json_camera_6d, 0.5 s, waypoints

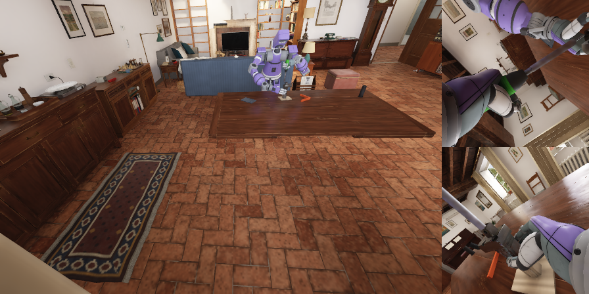R 688 -611 1980, 97 7 25, 16 57 -80, 30, tips 15 24 124, 21 68 125, 5 69 126, -12 68 122. L 640 -775 1808, -32 65 -69, 93 10 -34, 0, tips 14 -39 123, 18 -47 124, 6 -40 76, -10 -38 73. Base. Camera 1571, -5 -80 -59
{"right": {"position": [0.688, -0.611, 1.980], "rotation": [0.201, -0.816, -0.542, 0.163, 0.573, -0.803], "gripper": 0.030, "thumb": [0.015, 0.024, 0.124], "index": [0.021, 0.068, 0.125], "middle": [0.005, 0.069, 0.126], "ring": [-0.012, 0.068, 0.122]}, "left": {"position": [0.640, -0.775, 1.808], "rotation": [0.158, 0.752, 0.640, 0.934, 0.097, -0.344], "gripper": 0.000, "thumb": [0.014, -0.039, 0.123], "index": [0.018, -0.047, 0.124], "middle": [0.006, -0.040, 0.076], "ring": [-0.010, -0.038, 0.073]}, "base": [0.000, 0.000, 0.000]}

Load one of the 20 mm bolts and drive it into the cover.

{"right": {"position": [0.688, -0.610, 1.982], "rotation": [0.202, -0.815, -0.543, 0.163, 0.575, -0.802], "gripper": 0.015, "thumb": [0.013, 0.039, 0.120], "index": [0.021, 0.061, 0.123], "middle": [0.005, 0.066, 0.125], "ring": [-0.013, 0.064, 0.121]}, "left": {"position": [0.642, -0.771, 1.812], "rotation": [0.159, 0.749, 0.644, 0.934, 0.098, -0.344], "gripper": 0.000, "thumb": [0.023, -0.065, 0.111], "index": [0.023, -0.023, 0.111], "middle": [0.006, -0.041, 0.072], "ring": [-0.010, -0.041, 0.066]}, "base": [0.000, 0.000, 0.000]}
